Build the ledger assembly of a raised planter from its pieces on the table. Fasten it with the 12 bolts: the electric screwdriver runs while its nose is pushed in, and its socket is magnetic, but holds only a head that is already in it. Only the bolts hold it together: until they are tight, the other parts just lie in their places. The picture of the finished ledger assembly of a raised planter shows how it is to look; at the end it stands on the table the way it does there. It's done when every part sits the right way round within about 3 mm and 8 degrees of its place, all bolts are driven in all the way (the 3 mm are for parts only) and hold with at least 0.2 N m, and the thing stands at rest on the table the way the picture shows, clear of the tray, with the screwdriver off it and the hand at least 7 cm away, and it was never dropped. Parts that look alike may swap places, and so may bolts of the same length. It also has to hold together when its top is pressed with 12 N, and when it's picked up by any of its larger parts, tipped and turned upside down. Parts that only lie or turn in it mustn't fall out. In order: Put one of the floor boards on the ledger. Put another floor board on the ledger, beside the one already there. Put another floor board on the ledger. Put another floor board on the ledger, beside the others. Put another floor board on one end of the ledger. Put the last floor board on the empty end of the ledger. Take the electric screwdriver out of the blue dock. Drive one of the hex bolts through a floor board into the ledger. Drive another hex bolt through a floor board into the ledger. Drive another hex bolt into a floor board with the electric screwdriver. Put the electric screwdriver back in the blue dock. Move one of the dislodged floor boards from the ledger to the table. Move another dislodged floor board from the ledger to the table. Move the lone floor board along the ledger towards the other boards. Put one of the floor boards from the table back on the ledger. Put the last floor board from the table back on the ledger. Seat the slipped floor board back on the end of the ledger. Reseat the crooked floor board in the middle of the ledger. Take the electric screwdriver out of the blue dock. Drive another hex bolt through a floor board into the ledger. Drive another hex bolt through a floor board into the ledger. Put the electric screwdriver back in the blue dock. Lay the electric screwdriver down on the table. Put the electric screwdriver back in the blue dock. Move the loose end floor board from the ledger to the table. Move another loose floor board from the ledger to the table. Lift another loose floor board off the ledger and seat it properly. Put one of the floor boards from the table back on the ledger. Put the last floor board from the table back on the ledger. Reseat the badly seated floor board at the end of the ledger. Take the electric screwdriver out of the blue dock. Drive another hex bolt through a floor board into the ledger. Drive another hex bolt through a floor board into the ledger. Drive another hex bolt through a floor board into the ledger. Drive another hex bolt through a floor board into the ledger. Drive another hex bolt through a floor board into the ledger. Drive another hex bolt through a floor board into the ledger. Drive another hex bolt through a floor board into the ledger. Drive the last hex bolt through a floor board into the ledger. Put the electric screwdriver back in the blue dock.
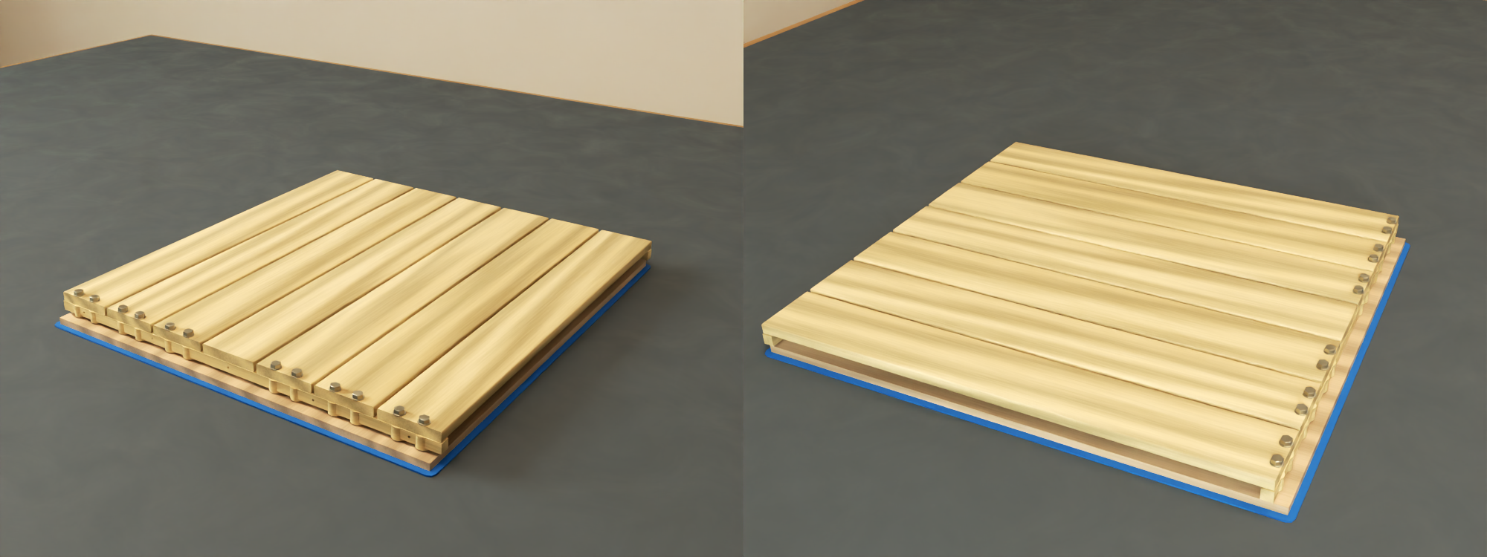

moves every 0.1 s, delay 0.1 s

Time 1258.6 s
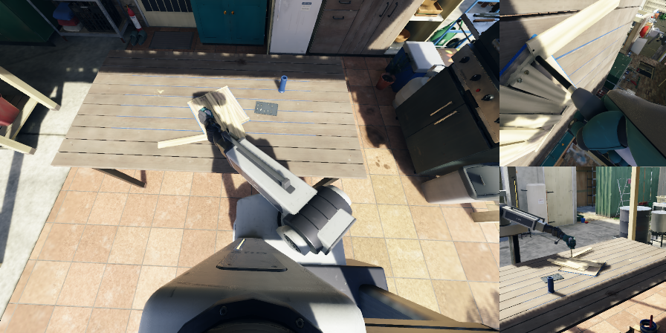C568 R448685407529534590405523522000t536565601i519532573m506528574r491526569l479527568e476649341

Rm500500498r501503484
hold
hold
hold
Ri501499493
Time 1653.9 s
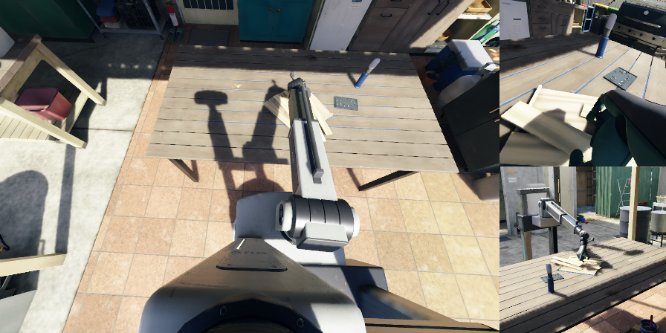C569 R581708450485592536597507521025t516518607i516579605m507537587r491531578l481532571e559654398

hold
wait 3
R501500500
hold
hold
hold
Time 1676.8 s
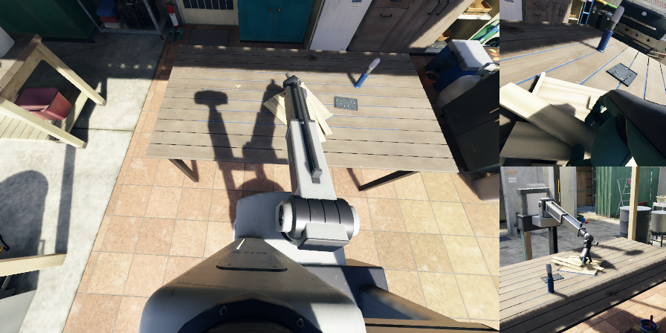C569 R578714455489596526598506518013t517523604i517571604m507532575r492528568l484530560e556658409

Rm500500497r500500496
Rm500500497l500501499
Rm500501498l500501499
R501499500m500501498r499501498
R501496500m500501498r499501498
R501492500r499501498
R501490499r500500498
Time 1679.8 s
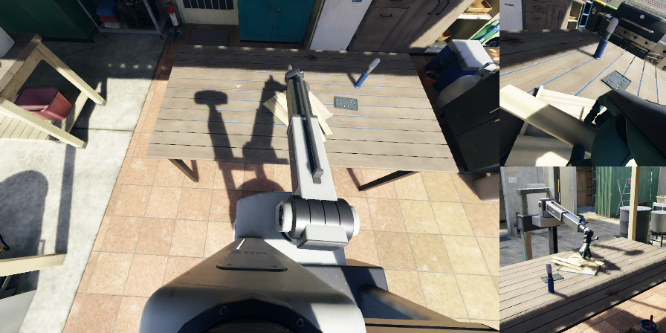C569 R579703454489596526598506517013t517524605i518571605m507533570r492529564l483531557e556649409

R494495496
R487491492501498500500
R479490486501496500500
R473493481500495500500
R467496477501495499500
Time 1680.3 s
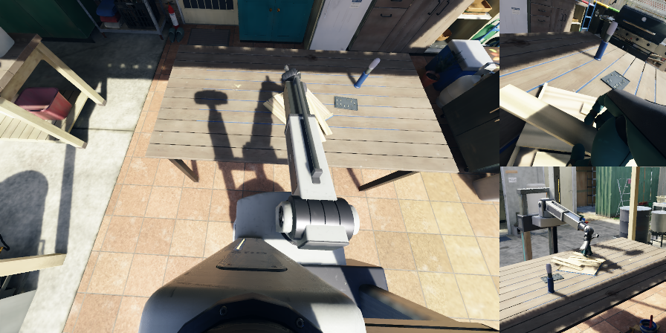C569 R568699447488596527597506523013t517524605i518571605m507533570r492529564l483531557e549645401

R463498475501494499500
R460499472501493499500
R458500470501493500500
R459500469501493500500
R461501469501493499500
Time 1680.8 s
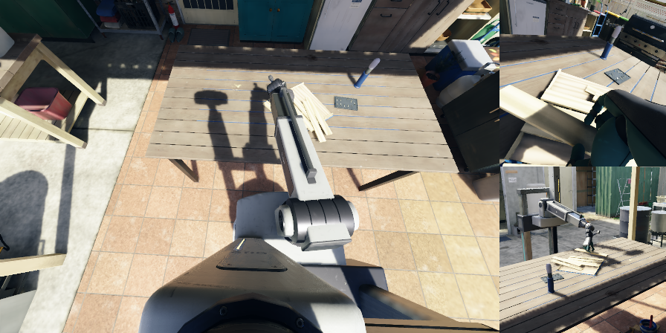C569 R546699431487595528594503535013t517524605i518571605m507533570r492529564l483531557e532645382

R462504469501493499500
R462506469500493500500
R464510467500493500500
R465513466501493500500
R469514468501493500500
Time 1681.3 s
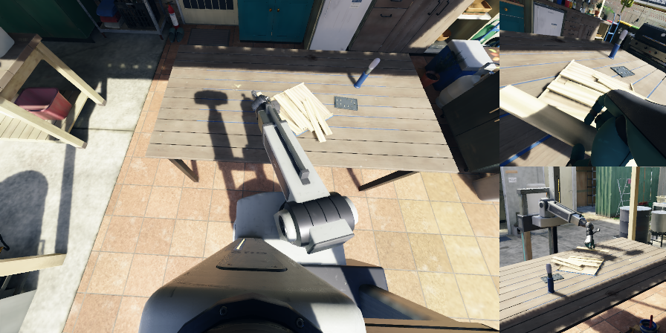C568 R520705416485595528588500547013t517524605i518571605m507533570r492529564l483531557e513650365

R472515470500494500500
R477517476500495500500
R482520482500497501500
R489521489500498501500
R495518495
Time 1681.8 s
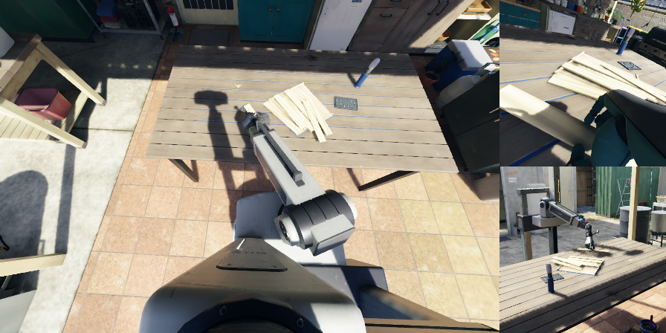C568 R510715405483594529585499553013t517524605i518571605m507533570r492529564l483531557e506658353

R499511499
hold
hold
hold
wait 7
R501501500
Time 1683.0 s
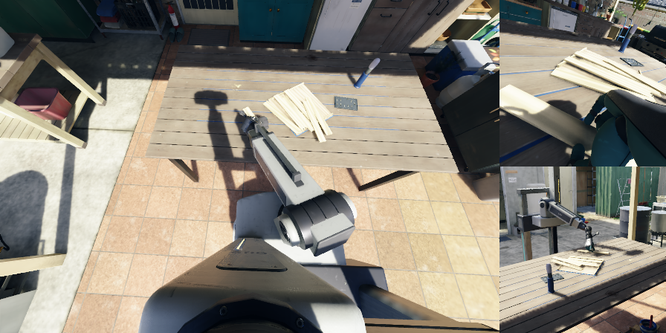C568 R510717405483594528585500553013t517524605i518571605m507533570r492529564l483531557e505660352

R502503500499501500500
R503504501
R503506501499501500500
R503506501
R503505501
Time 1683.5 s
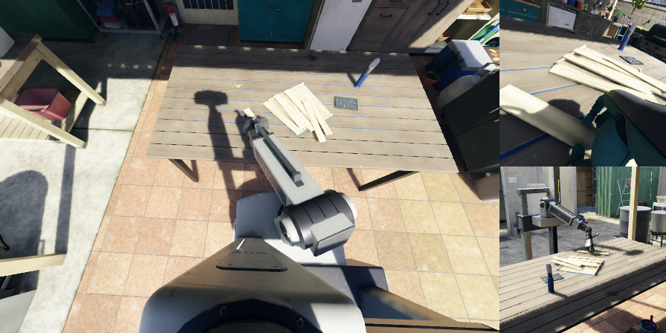C568 R511720405483595527586500552013t517524605i518571605m507533570r492529564l483531557e505662353

R502504500499500500500
R501503500
R501503500
hold
R501502501
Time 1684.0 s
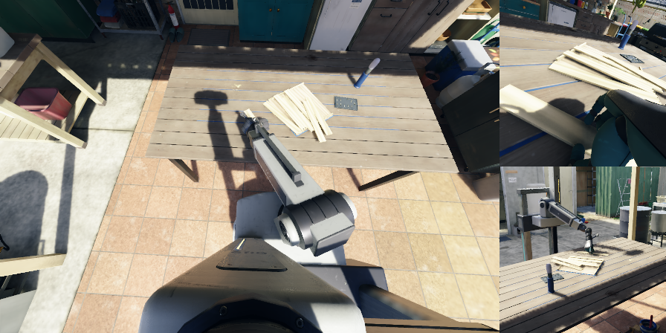C568 R511721405483595526586501552013t517524605i518571605m507533570r492529564l483531557e506663353

R501500501
Rt501508498
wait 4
Rt500505498i500495498r500500499
Rt500501500i500499500r500500499
Rt500499500i500501500r499500500
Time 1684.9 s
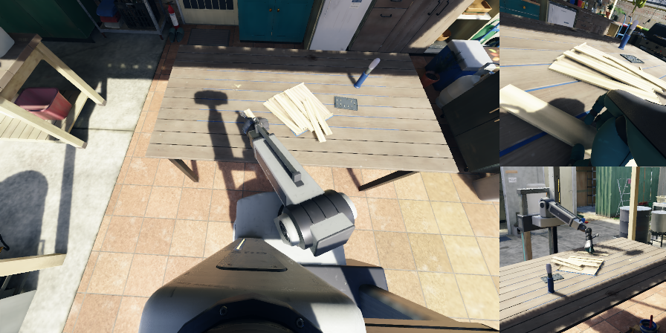C568 R511721405483595526586501552013t517523605i518571605m507533570r492529564l483531557e506663354

Rr499500500
Rt500498500i500502500r500500499
Rt499497501i499504500m500500505r500500503l500500503
Rt499495502i499507500m500502509r500501507l500500505
Ri499505500m500502509r500501506l500501510
Rm500503509l500500506
Rt500499500m499502508r500501503
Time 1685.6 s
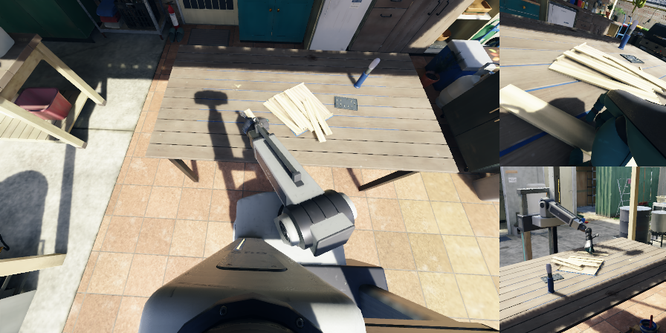C568 R511721405483595526586501552023t516518607i517578605m507534580r492530572l482531564e506663354

Rm499502507r499501503l500500505
hold
R501498500r499501503
R501495500r500501503l500501502
R501490501
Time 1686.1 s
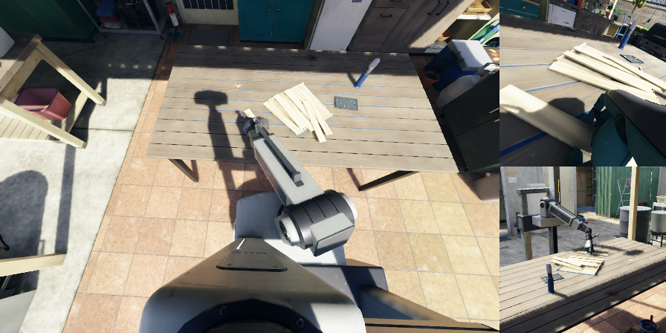C568 R511720405483595526586501552025t516517607i517578605m506536586r491531577l482531569e506662353

R501484501l501501502
R501485501
R500493501l500501501
R500498501
hold
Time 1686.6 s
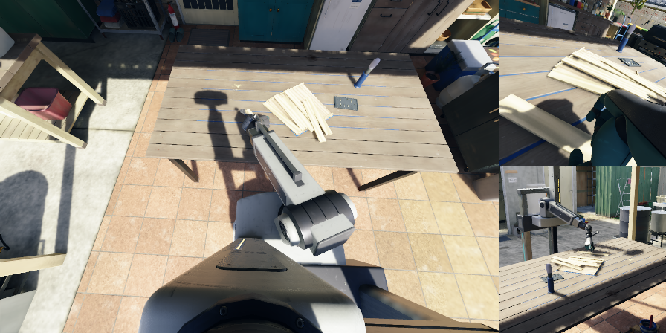C568 R511715405483595526586501552025t516517607i517578605m506536586r491532578l481532570e506658353

hold
R501500501
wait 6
R504498501
R510493502500501500500
R519490504500502500500
R528490506499504501500
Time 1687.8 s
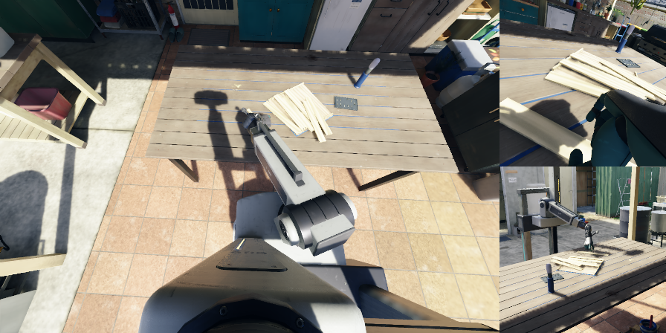C568 R517712406484595527587501550025t516517607i517578605m506536586r491532578l481532570e509655354

R535491508499505501500
R542491511499505501500
R546492512499505500500
R548494511499506500500
R549496510499506500500
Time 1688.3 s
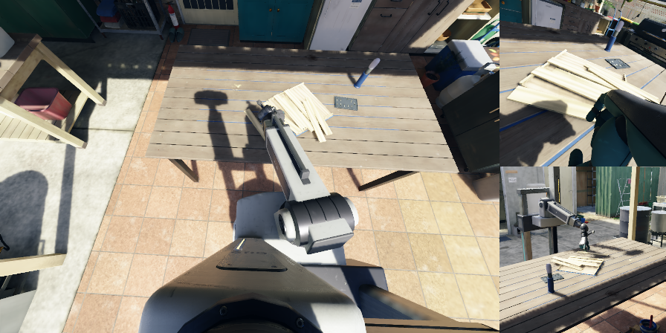C569 R545706409485595526591504541025t516517607i517578605m506536586r491532578l481532570e530650358

R548498508500506500500
R548500507500506500500
R549500506499506500500
R550500506499506500500
R551500505499506500500
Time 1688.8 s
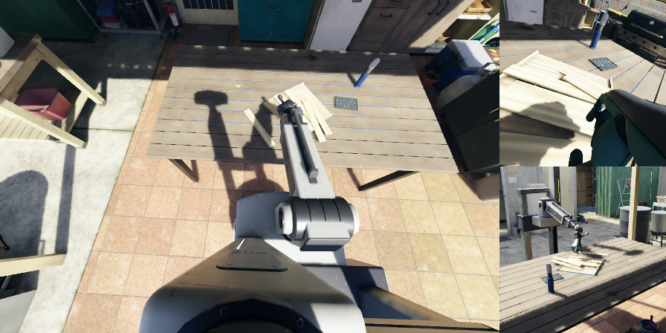C569 R572706412486596526595505531025t516517607i517578605m506536586r491532578l481532570e550649363

R549500503499506501500
R547501501499506500500
R544502500500505500500
R539502500500504500500
R532503500499504500500
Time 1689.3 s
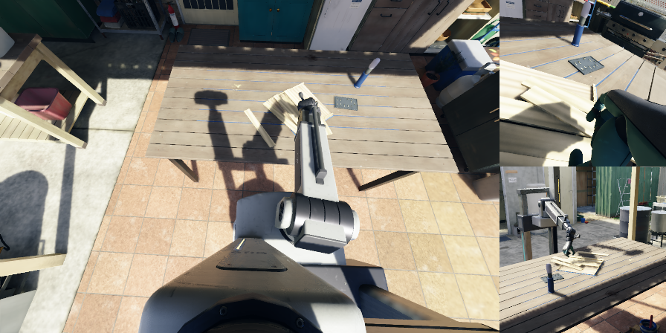C569 R593706412487596526597507523025t516517607i517578605m506536587r491532578l481532570e569649366

R524505501
R516505501
R508503500
R502501500
hold
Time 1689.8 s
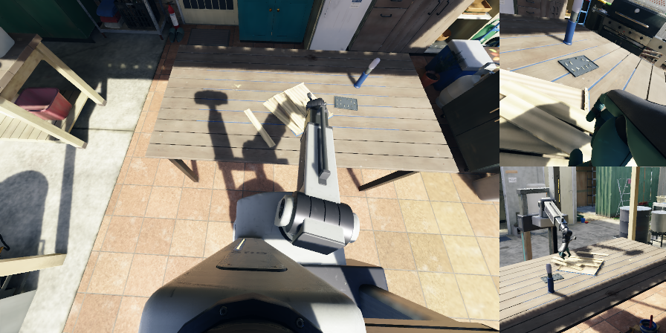C569 R601708412487596526597507521025t516517607i517578605m506536586r491532578l481532570e575651367

hold
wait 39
R500504501501501500500
R499509500502501500500
R498512500502500501500
R499512500502500501500
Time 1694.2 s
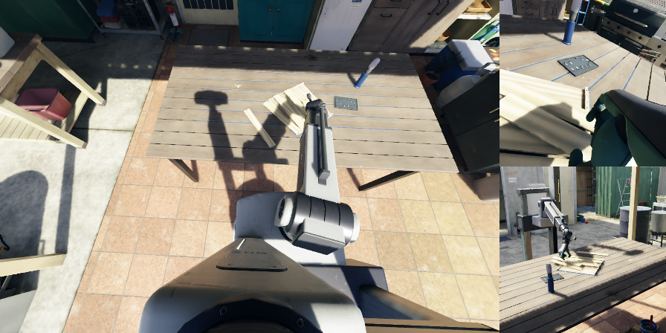C569 R600710412488595528598507520025t516517607i517578605m506536586r491532578l481532570e574654367

R500508500
hold
hold
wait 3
R501501501
R501502501
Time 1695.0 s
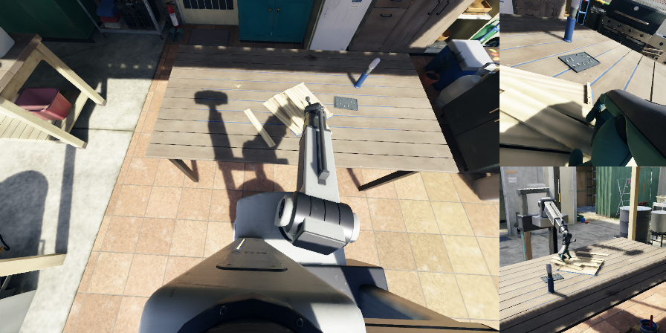C569 R600713412487595529598507521025t516517607i517578605m506536586r491532578l481532570e574656366

R501502501
R500502501
R500503500
hold
R501502500
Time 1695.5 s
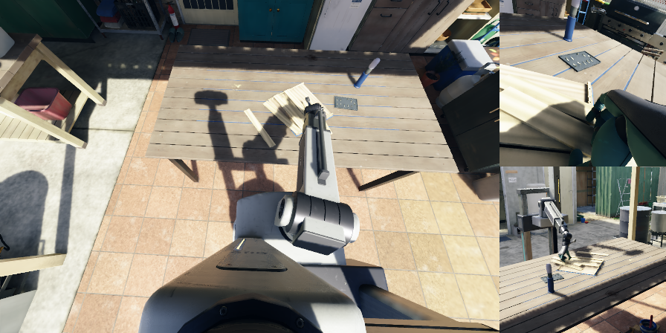C569 R600714412487595529598507521025t516517607i517578605m506536586r491532578l481532570e574657366

R501502501
R500503501
R500502501
hold
hold
